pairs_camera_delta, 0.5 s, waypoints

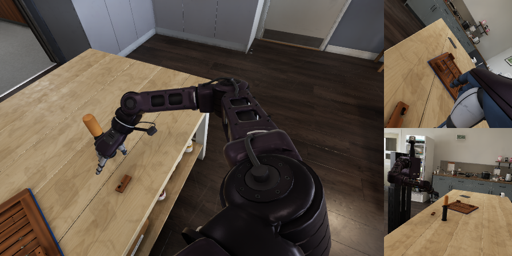R -248 104 573, -27 67 70, -54 50 -68, 59, tips 14 -9 104, 13 89 104, 5 37 62, -8 34 55, -18 33 50. Base. Head -51 50. Camera 1402, 0 -64 -77

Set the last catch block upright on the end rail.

position x=+20 y=+63 z=+25 rotation rx=+11.6 ry=-6.2 rz=-9.4 grip=+2 thumb thumb_x=-2 thumb_y=-1 thumb_z=+0 index index_x=+0 index_y=+0 index_z=+0 middle middle_x=+0 middle_y=+0 middle_z=+0 ring ring_x=+0 ring_y=+0 ring_z=-1 little little_x=+0 little_y=+0 little_z=+0 | base forward=+0 left=+0 turn_left=+0.0
